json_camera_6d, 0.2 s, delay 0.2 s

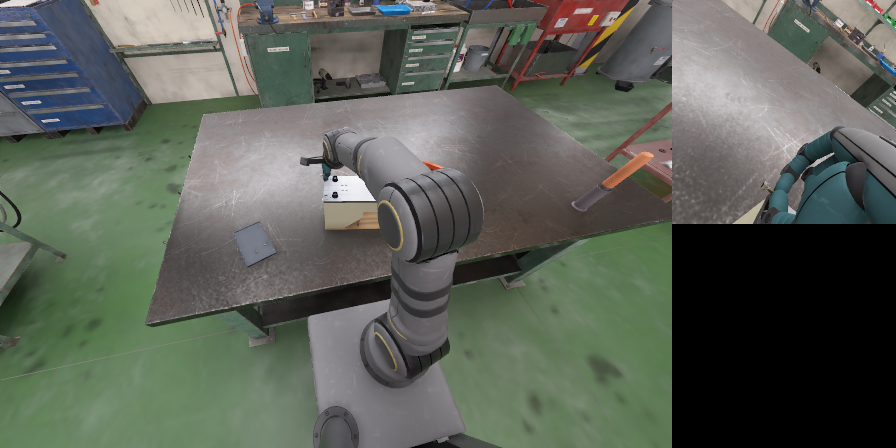R -33 -150 707, -16 59 79, -1 -80 59, 0, tips 16 34 90, 17 45 91, 5 38 52. Base. Camera 1390, 0 -59 -80
{"arm": {"position": [-0.033, -0.150, 0.707], "rotation": [-0.988, -0.086, -0.130, -0.008, -0.804, 0.595], "gripper": 0.000, "thumb": [0.016, 0.034, 0.090], "index": [0.017, 0.045, 0.091], "middle": [0.005, 0.038, 0.052]}, "base": [0.000, 0.000, 0.000]}

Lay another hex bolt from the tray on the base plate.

{"arm": {"position": [-0.034, -0.147, 0.711], "rotation": [-0.988, -0.086, -0.129, -0.008, -0.804, 0.595], "gripper": 0.000, "thumb": [0.017, 0.040, 0.087], "index": [0.017, 0.040, 0.088], "middle": [0.005, 0.038, 0.052]}, "base": [0.000, 0.000, 0.000]}
